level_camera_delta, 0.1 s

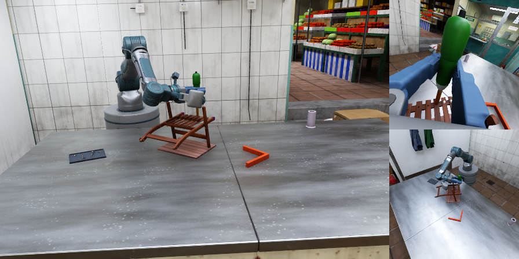R 23 285 1376, 80 9 60, 60 0 -80, 25. Base. Camera 534, -1 32 95, 100 3 0

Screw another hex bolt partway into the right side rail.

R504500503496500504475
